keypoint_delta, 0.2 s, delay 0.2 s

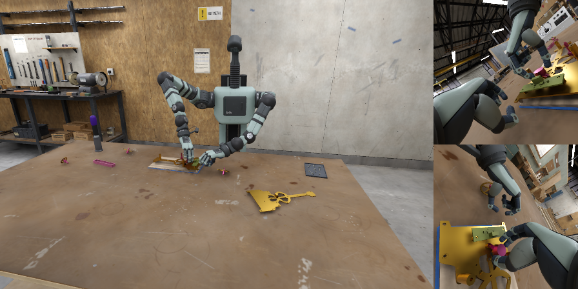R -144 481 1109, -3 100 0, 36 1 -93, 27, tips 12 19 104, 20 60 105, 5 59 105, -8 34 55. L -68 492 1049, -56 82 -13, 66 53 53, 8, tips 15 -25 91, 15 -54 92, 5 -36 62, -8 -34 55. Base. Camera 526, 0 34 94, 100 0 0

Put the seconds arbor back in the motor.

R501464499499499505502499496t500500500i500500500m500500500r500500500 L500500500503502502497498497t500501500i501501500m500500500r500500500 B500500500
